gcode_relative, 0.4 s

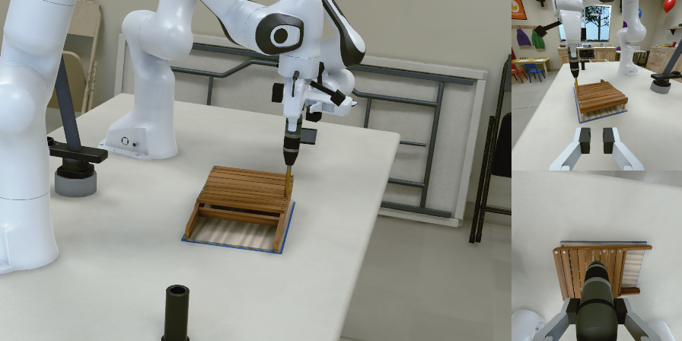R 517 28 243, 1 0 -100, 11 -99 0, 37. L 488 343 194, -20 -98 -7, -98 20 0, 14. Camera 830 -1692 751, -21 92 -34, 97 25 8

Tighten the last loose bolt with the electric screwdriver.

T1 G91 G1 X0.7 Y-0.8 Z4.9 A0.0 B0.0 C0.0 S1.3
